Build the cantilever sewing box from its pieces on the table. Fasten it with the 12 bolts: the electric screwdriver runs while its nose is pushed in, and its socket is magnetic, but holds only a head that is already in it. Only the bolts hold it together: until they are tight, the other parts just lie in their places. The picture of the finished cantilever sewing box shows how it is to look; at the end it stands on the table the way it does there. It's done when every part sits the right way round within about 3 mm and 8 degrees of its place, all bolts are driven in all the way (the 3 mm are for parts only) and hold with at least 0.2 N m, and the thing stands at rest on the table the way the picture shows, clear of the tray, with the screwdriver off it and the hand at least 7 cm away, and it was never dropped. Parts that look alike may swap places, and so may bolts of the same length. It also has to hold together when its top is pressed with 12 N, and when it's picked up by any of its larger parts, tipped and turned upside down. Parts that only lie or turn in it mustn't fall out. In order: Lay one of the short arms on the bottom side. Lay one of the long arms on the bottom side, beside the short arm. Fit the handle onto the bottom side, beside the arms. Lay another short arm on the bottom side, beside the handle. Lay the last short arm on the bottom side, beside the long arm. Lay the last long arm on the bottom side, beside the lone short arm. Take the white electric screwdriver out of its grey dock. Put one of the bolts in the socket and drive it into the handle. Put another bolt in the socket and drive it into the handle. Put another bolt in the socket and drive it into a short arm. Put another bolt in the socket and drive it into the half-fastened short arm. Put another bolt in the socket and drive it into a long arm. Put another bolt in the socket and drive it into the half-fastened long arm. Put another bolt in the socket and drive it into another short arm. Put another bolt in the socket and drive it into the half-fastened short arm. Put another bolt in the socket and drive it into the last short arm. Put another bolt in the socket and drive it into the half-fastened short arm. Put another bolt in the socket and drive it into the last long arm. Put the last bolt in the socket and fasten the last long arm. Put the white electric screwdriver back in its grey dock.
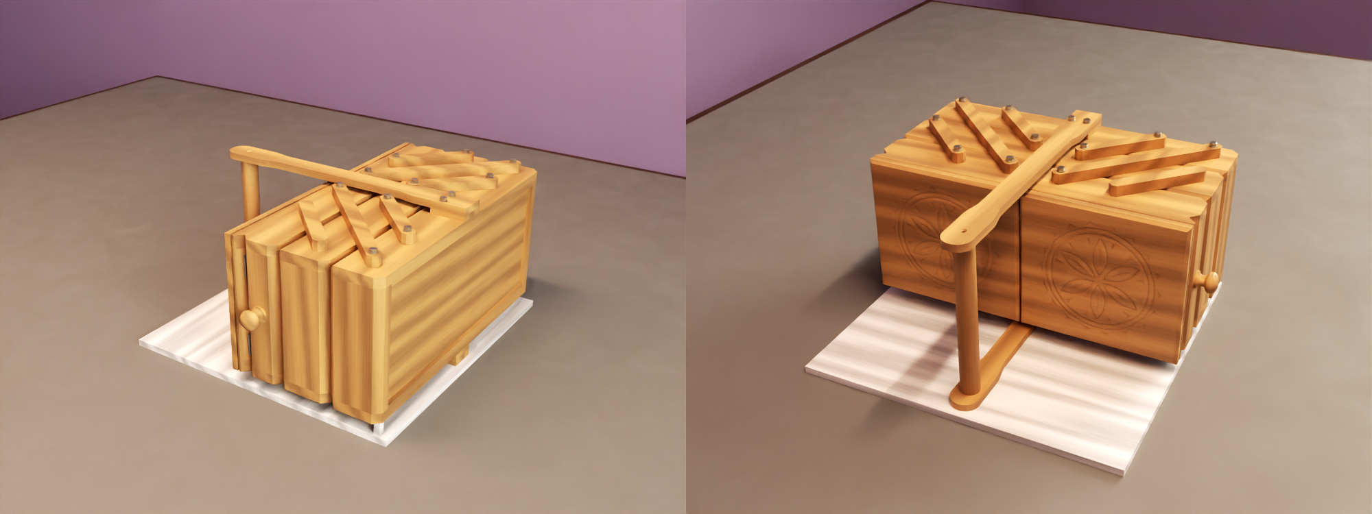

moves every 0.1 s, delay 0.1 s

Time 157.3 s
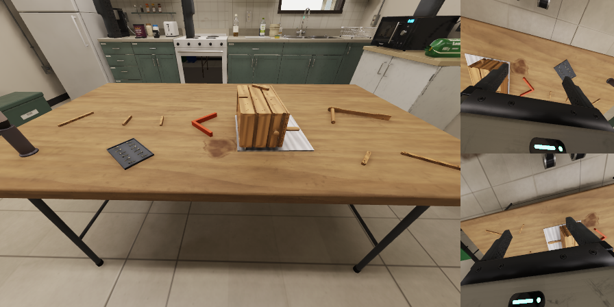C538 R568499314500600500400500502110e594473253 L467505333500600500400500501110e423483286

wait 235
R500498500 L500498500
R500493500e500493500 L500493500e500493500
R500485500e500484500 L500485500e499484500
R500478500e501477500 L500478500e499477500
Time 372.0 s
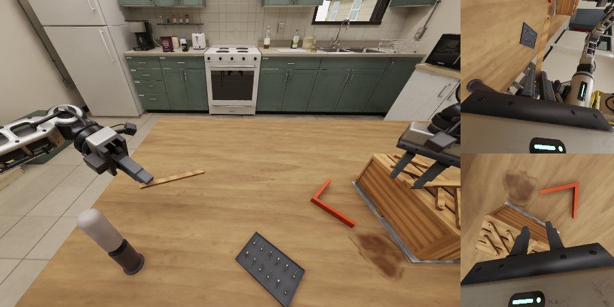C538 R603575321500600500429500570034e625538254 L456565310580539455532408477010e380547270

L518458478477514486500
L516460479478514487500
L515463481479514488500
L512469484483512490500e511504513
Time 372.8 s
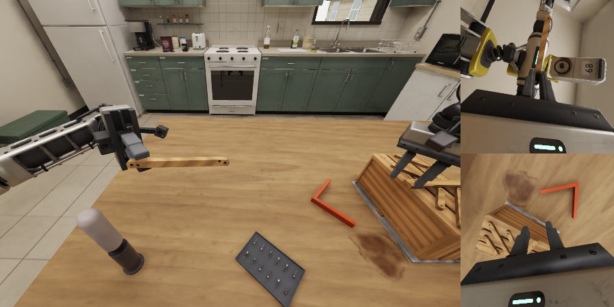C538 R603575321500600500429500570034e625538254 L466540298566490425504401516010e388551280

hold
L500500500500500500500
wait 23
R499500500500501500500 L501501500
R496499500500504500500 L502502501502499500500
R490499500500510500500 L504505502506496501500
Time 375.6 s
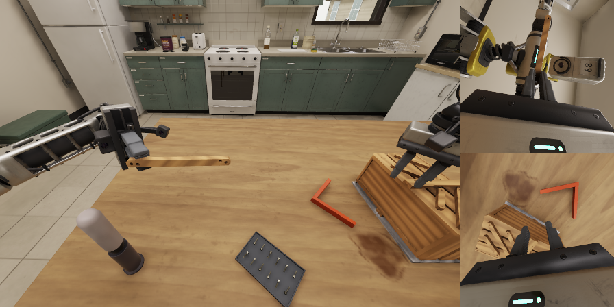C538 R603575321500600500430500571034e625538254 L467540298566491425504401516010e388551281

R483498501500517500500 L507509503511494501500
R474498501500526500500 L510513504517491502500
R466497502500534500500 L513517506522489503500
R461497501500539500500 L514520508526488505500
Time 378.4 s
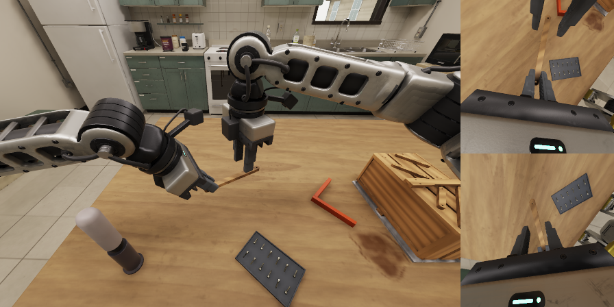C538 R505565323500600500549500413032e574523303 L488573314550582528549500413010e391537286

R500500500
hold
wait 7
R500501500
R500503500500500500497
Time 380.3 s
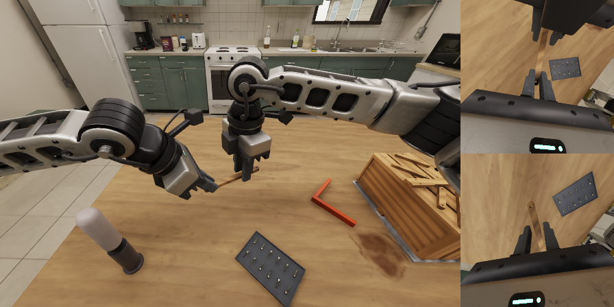C538 R505574323500600500549500413025e574528304 L488573314550582528549500413010e391537286

hold
R500500500500500500472
R500500500
hold
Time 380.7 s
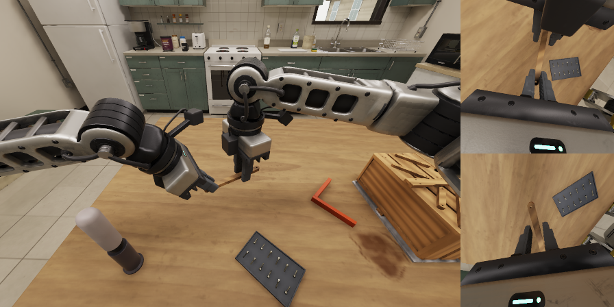C538 R505574323500600500549500413010e574528304 L488573314550582528549500413010e391537286

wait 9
L500500500500500500515
L500500500500500500514
hold
hold
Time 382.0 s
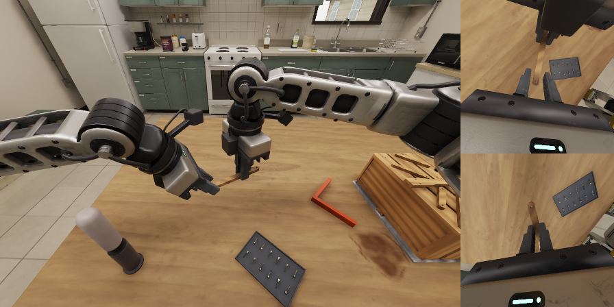C538 R505574323500600500549500413010e574528304 L488573314550582528549500413024e391537286

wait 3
L499499500
R500499500 L497496499
R500497500 L493490497
R501495500 L489485496500499500500
R503491501 L483482496500498500500
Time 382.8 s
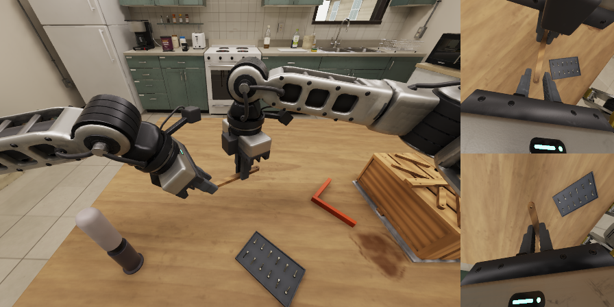C538 R505573323500600500549500413010e574527303 L486570313550582528549500413024e388536284

R508489501500502500500 L476482499500497500505
R517489502500505500500 L467484504500495501500
R526492503500508500500 L462487508499492501500
R536496504500510500500 L458489511499490501500
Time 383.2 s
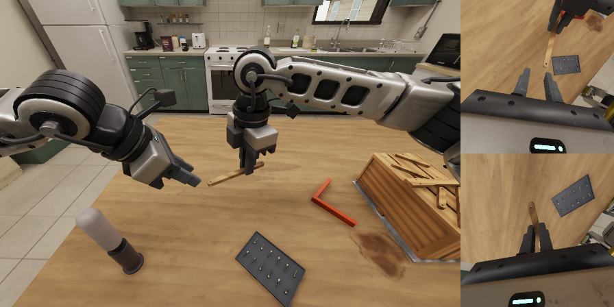C538 R510569324500600500545500411010e580525302 L475562313547583531554500416029e380533274

R543500505500512499500 L456491513500490501500
R546502505500513499500 L454491514500490500500e483495465
R548503505500513500500 L453491514500489500505
R549503506500514500500 L453492515500489500500
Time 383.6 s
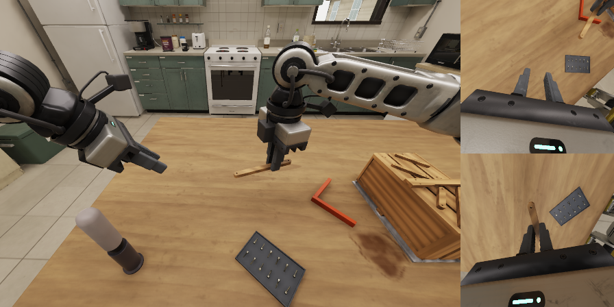C538 R528570326500600501528500404010e595527294 L456559318542583537566500425030e373532259

R550504506499514500500 L454493515500489500497
R549503506499514500500 L454492515500489500500
R549503506500514500500 L454492515500489500500
R550503507500514499500 L455491514501490500500
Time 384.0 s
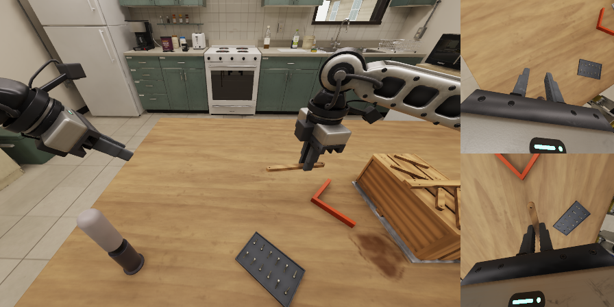C538 R550571329500600500508500400010e608529284 L436556325536583543578499437031e370532248

R550503507500514499500 L459491512501491500500
R550503506500514500500 L467493509501492500500
R550503506500514500500 L476495507500494500500
R549503506500514499500 L486497505
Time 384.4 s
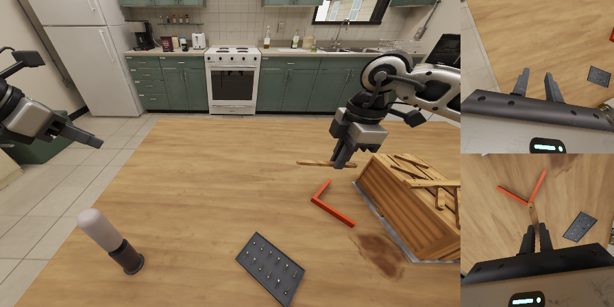C538 R571573332500600500487500401010e616530274 L420552329531582549585500447031e369531243

R549502506500513499500 L494499503500499500500
R550502506500513500500 L498500501
R550503505500514500500
R550503506501514499500
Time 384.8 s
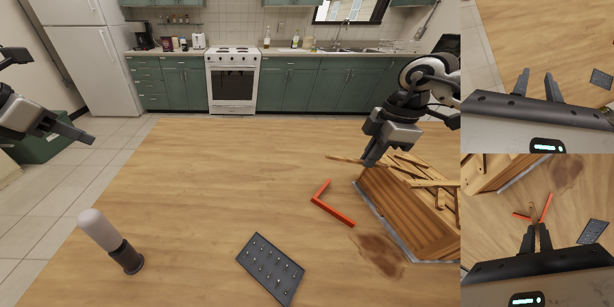C538 R592574334500600499468499405010e619531268 L417552330530582549586500449031e369531243

R549502507501514499500
R548502506500514500500
R548503505500514500500e501497499
R547503506500513499500 Le500500500
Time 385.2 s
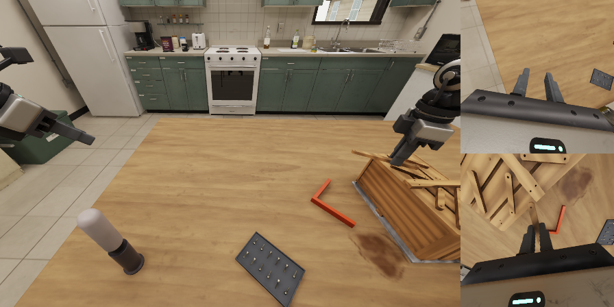C538 R613575337500600500449499414010e621531266 L417552330530582549586500449031e369531243

R545504506500513499500
R541506505500512499500 L500500500
R534507505501509499500
R525511504500506499500
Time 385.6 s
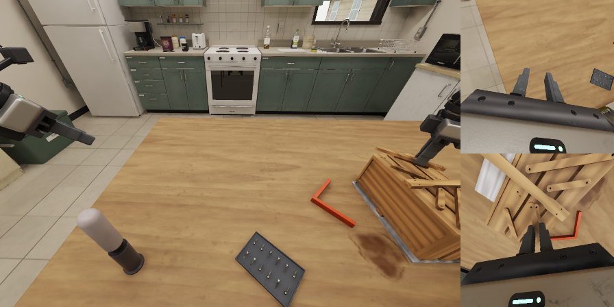C538 R632577339500600500434500425010e619532269 L417552330530582549586500449031e369531243

R515513503500504500500
R507512501
R503509500
R501506500
